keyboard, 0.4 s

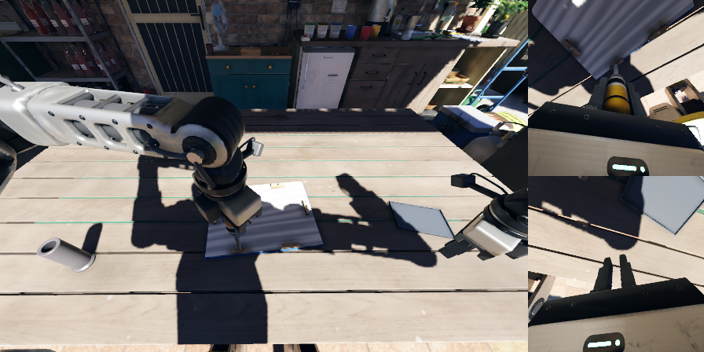R 403 385 143, 0 100 0, 87 0 49, 14. L -60 319 168, -1 100 0, 72 1 -70, 32. Base. Head 1 47. Camera 477, 0 73 68, 100 0 0

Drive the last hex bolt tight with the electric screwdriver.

L> f1 x12
